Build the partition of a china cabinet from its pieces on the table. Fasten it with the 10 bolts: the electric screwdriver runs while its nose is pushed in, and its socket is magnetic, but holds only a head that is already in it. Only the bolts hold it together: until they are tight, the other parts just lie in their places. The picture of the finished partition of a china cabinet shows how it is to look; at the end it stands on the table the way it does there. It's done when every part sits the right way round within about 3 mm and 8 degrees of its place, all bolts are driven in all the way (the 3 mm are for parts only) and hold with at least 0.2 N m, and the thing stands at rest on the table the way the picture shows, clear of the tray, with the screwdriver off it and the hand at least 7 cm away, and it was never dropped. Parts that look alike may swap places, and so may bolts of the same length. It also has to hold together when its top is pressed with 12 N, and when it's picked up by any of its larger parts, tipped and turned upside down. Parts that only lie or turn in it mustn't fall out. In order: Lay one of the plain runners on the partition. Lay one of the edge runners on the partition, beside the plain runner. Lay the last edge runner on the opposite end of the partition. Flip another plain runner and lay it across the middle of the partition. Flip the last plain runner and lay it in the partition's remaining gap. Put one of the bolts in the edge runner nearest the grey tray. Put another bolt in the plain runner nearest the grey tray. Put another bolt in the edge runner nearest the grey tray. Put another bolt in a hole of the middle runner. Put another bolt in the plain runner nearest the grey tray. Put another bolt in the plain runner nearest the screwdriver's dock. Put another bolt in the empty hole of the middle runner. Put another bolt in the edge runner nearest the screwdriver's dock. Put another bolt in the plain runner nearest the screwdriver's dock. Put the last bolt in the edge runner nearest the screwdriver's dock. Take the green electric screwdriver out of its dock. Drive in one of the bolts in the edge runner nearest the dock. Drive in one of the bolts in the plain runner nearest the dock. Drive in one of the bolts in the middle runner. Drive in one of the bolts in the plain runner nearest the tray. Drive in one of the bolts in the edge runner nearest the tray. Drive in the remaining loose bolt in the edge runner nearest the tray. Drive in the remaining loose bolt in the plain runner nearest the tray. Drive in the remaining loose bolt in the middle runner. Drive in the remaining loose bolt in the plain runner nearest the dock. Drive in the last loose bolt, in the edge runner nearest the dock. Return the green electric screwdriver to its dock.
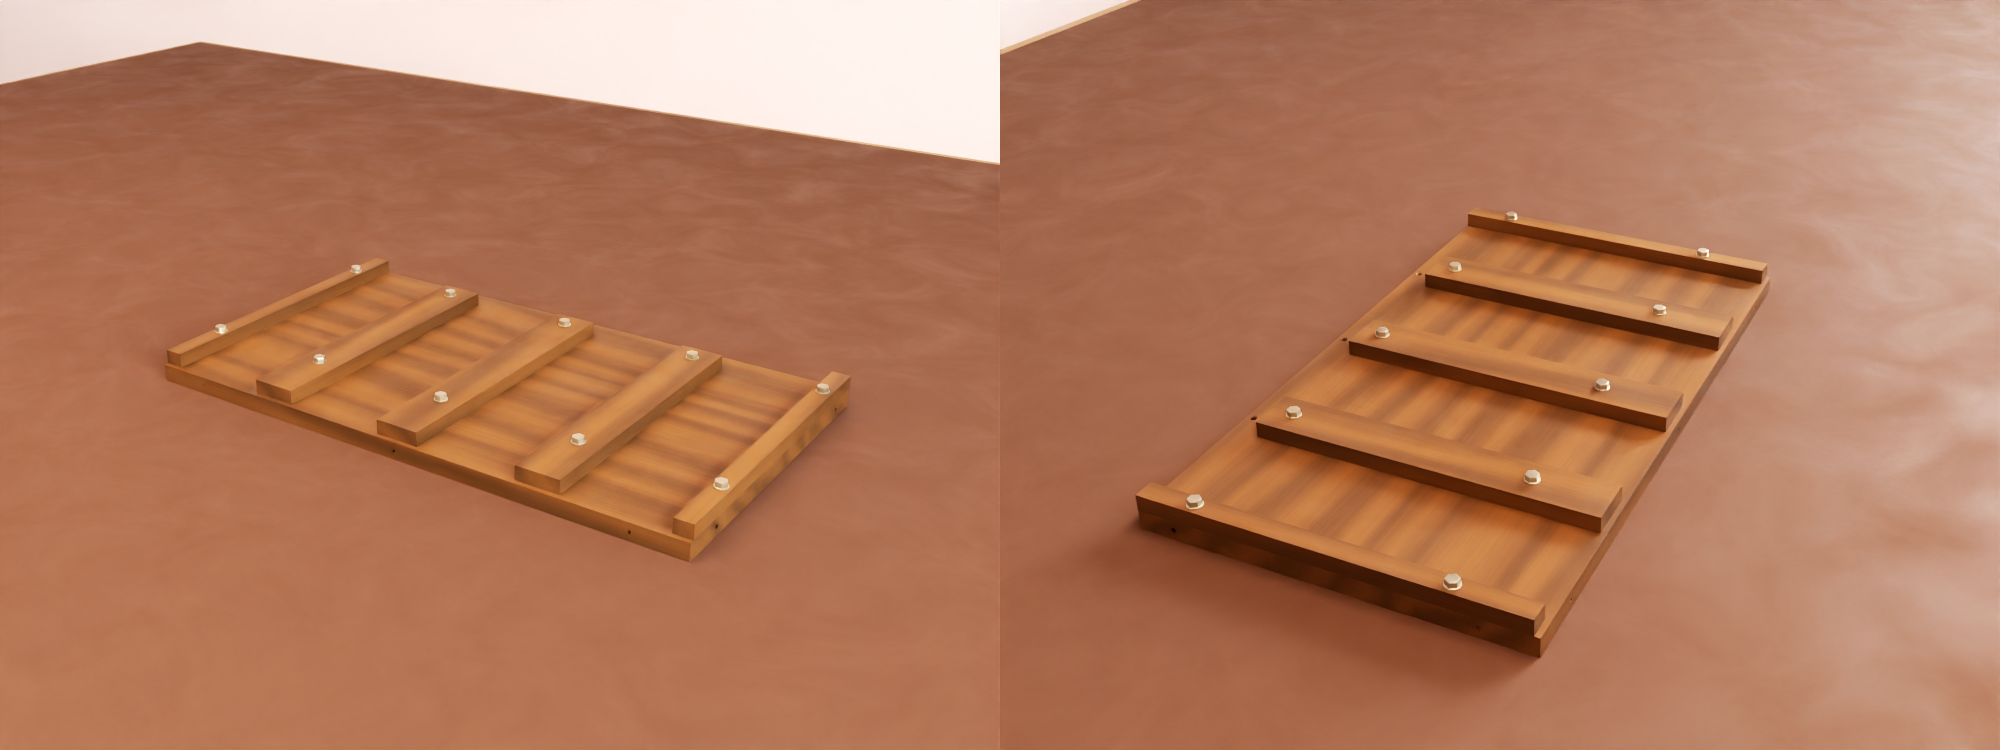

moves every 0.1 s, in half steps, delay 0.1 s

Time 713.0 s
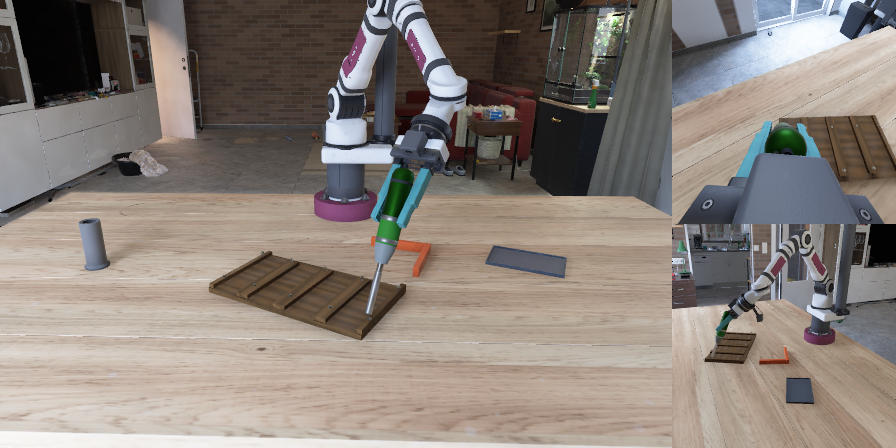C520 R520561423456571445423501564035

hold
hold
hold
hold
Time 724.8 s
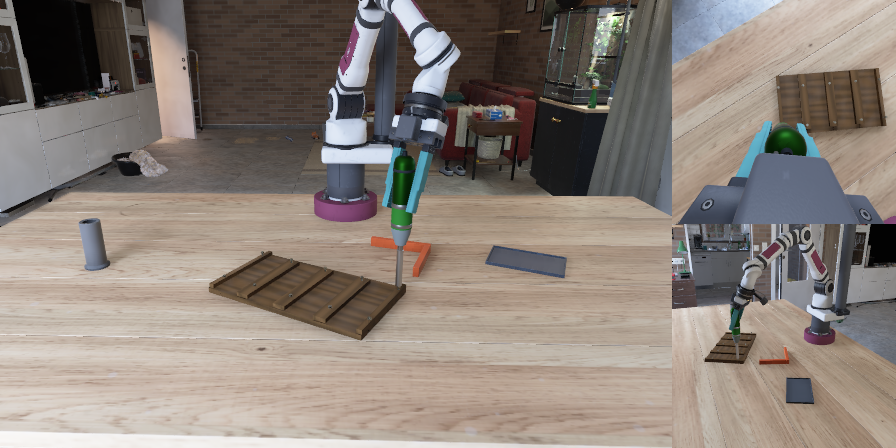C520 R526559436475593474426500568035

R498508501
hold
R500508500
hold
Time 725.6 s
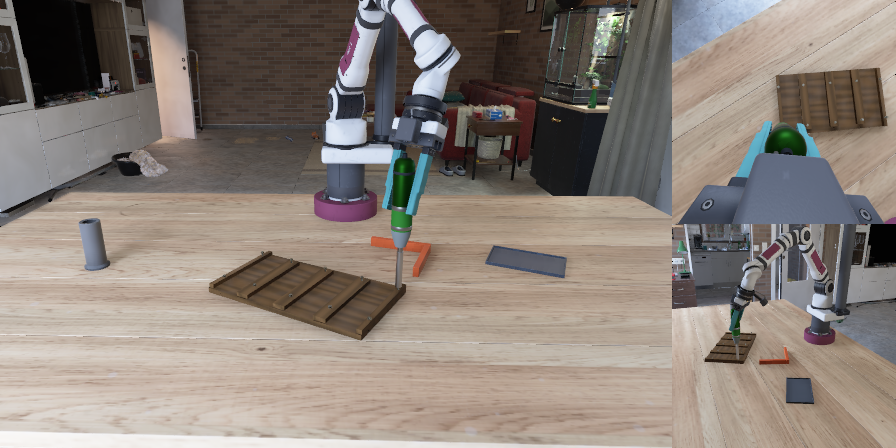C520 R526560436475593474426500568035

hold
hold
hold
hold
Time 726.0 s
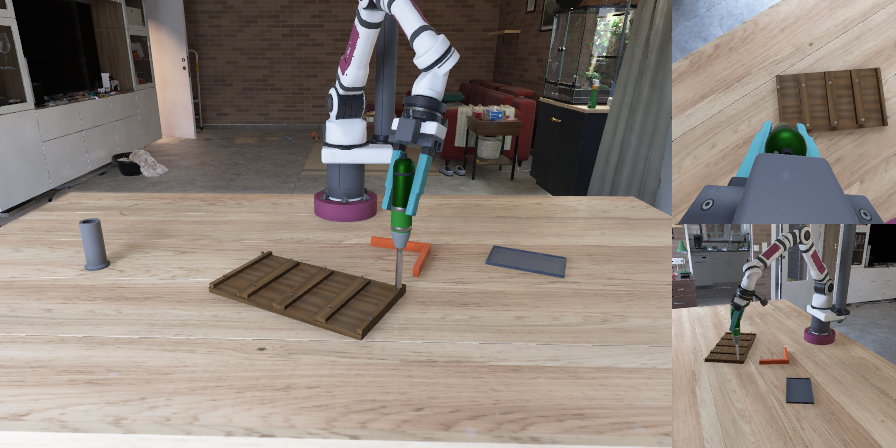C520 R526561436476593474426500568035

hold
R500506500
hold
hold
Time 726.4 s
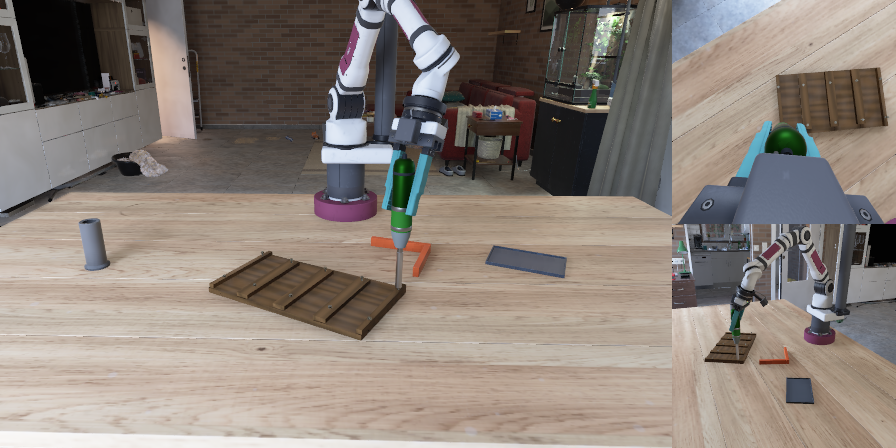C520 R526561436475593474426500568035

R499508498
hold
hold
hold
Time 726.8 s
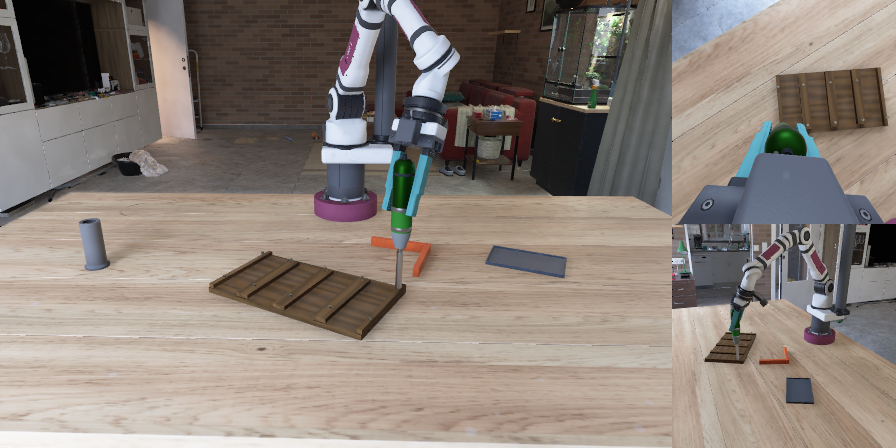C520 R526561436476593474426500568035

R498506501
R498508501
hold
hold
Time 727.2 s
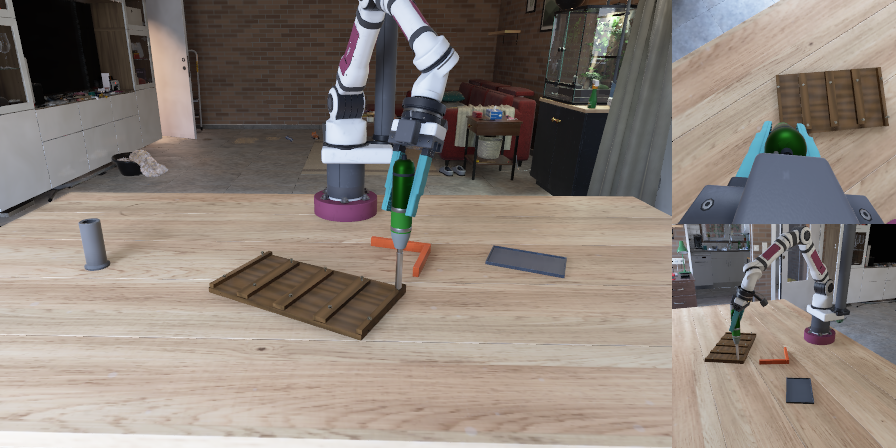C520 R526561436476593474426500568035

hold
hold
hold
hold
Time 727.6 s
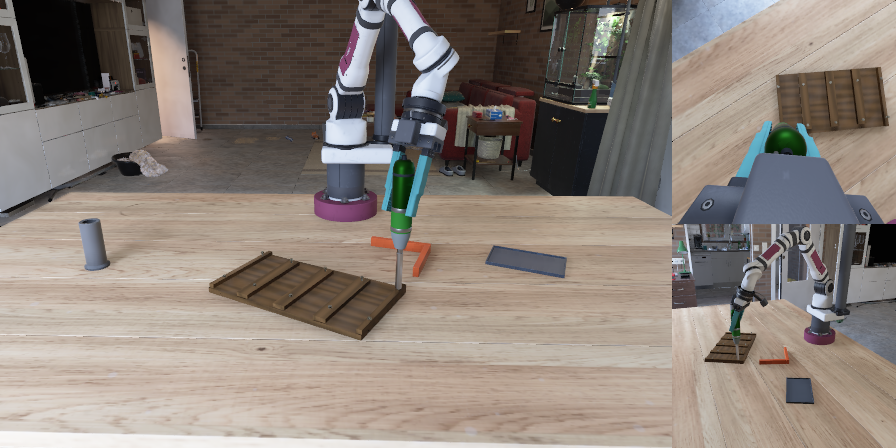C520 R526561436476593474426500568035

R499508498
hold
R500506500
hold
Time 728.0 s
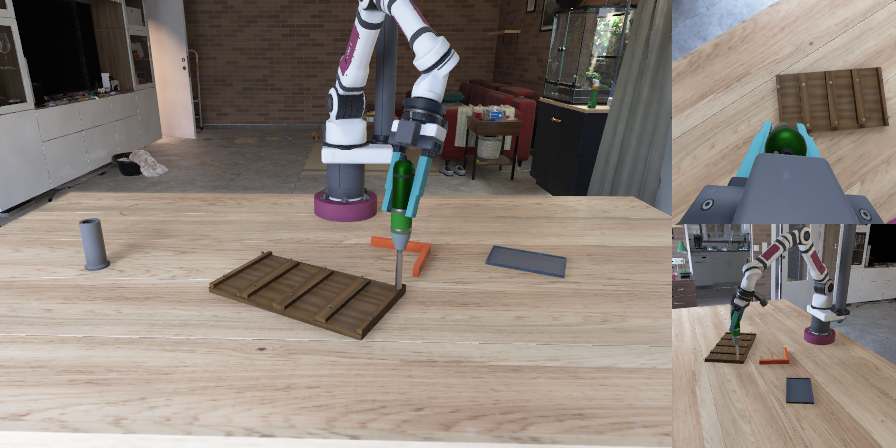C520 R526561436476593474426500568035

hold
R500508500
hold
hold
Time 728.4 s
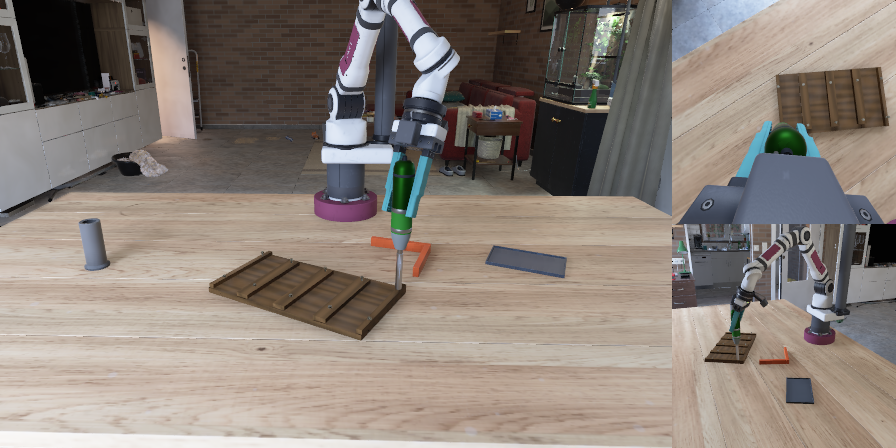C520 R526561436475593474426500568035

hold
hold
hold
hold
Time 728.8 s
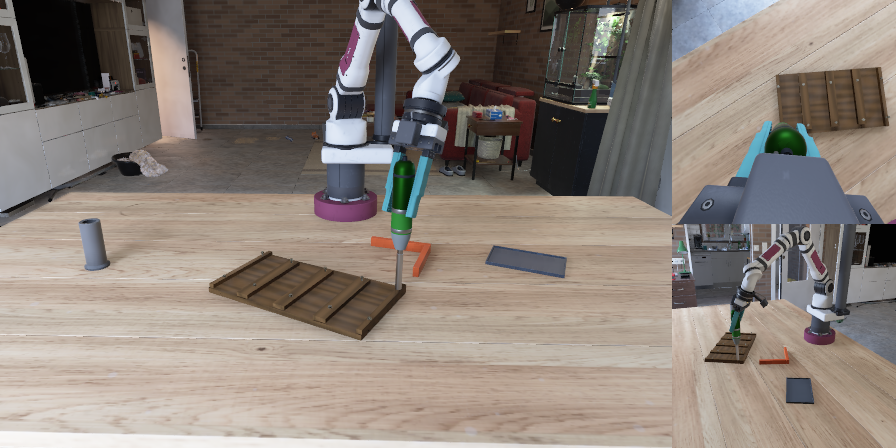C520 R526561436475593474426500568035

hold
R499508498
hold
hold
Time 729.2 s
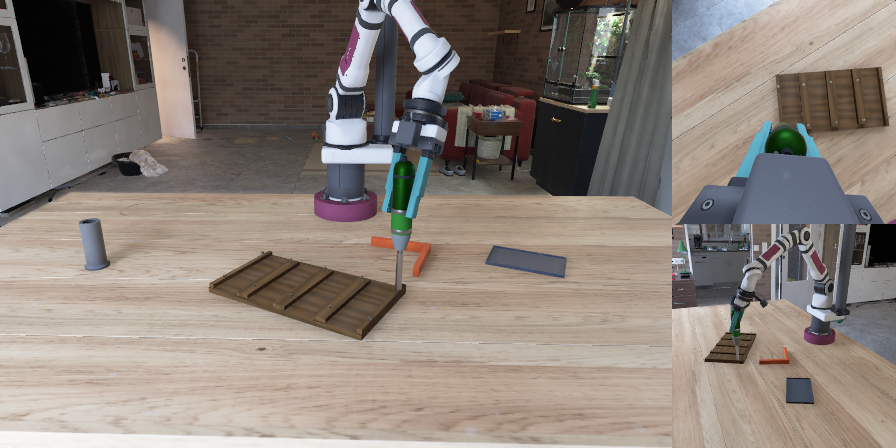C520 R526562436475593474426500568035

hold
hold
hold
hold
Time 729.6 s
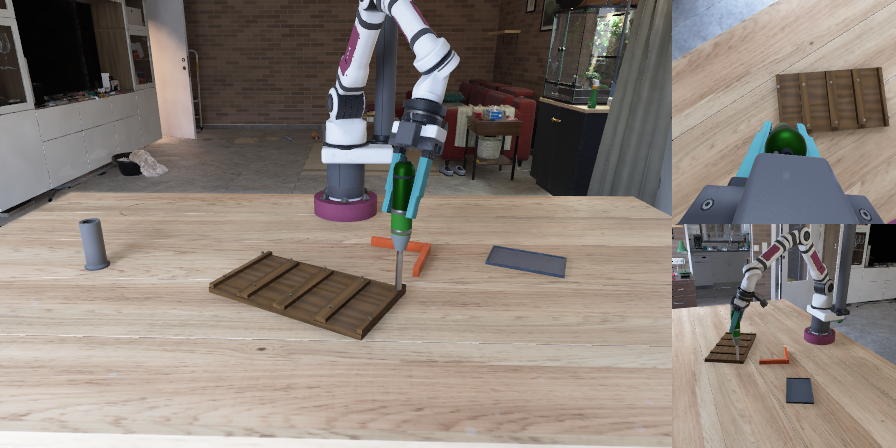C520 R526562436476593474426500567035

hold
hold
hold
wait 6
R500502500
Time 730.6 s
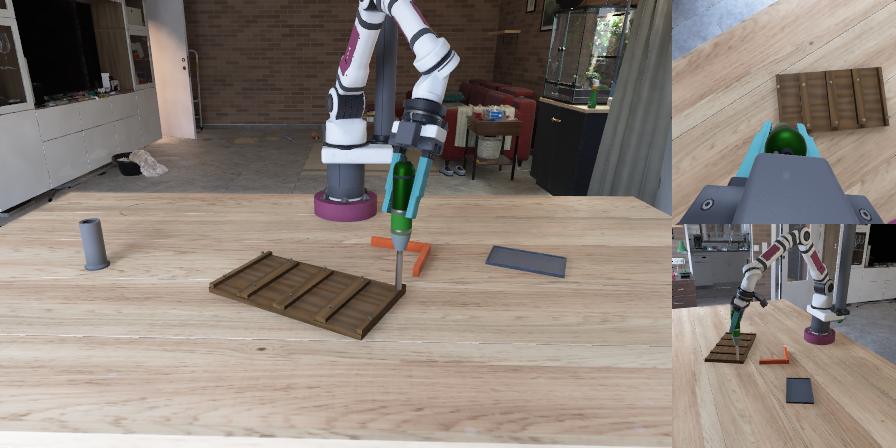C520 R526562436475593474426500568035

R500500500
R500500500
R500498500
R496500495504500495500
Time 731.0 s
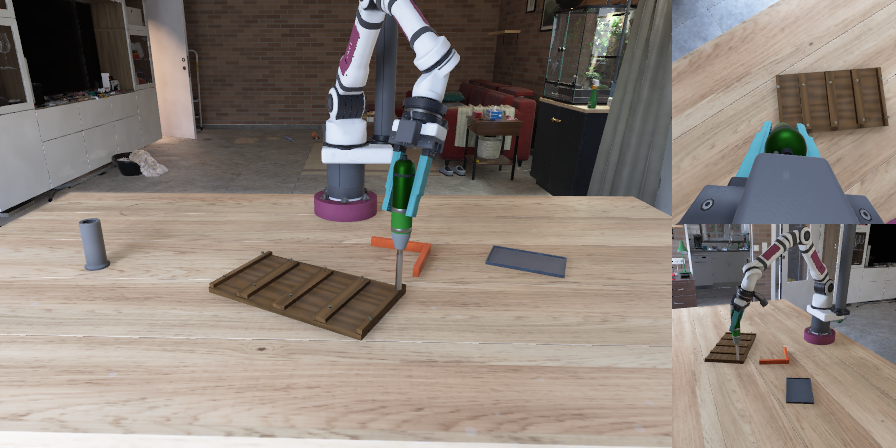C520 R526561436475593474426500568035

R489504488510500490500
R484504482515500486500
R482506479518500484500
R478506477518500484500
